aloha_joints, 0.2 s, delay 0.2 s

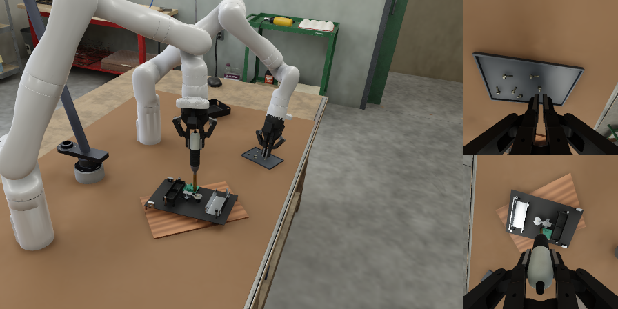R joints 46 27 1 84 1 68 -118, 405 11 235, 2 -2 -100, -95 -31 -1, 31. L joints -5 51 18 86 -36 62 -36, 558 374 43, -7 -34 -94, 97 -23 0, 6. Camera 830 -972 829, -25 82 -51, 94 33 6
[-0.092, 0.882, 0.321, 1.508, -0.631, 1.075, -0.629, 0.07, 0.811, 0.476, 0.024, 1.474, 0.021, 1.193, -2.058, 0.36]

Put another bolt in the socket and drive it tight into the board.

[-0.092, 0.882, 0.321, 1.508, -0.631, 1.074, -0.629, 0.10, 0.812, 0.475, 0.025, 1.472, 0.021, 1.197, -2.058, 0.24]
